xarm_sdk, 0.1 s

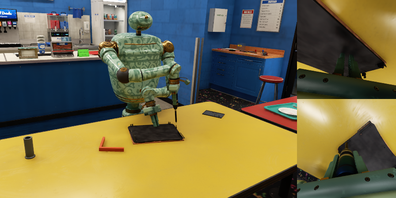R 479 37 196, 2 13 -99, 68 -72 -8, 36. L 412 -53 34, 42 8 -90, -19 98 1, 12. Base. Camera 1610 -864 661, -81 50 -30, 52 85 3
right.set_servo_cartesian([479.2, 37.1, 196.2, -175.1, -6.1, 42.9])
right.set_gripper_position(280)
left.set_servo_cartesian([411.7, -52.6, 34.3, 179.7, 25.2, -169.3])
left.set_gripper_position(89)
base.move(0.0, 0.0, 0.0)

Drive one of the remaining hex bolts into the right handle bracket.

right.set_servo_cartesian([478.4, 49.7, 191.2, -179.2, -1.8, 40.7])
right.set_gripper_position(2)
left.set_servo_cartesian([412.4, -52.1, 28.6, 180.4, 24.8, -169.0])
base.move(0.2, -0.1, 0.0)
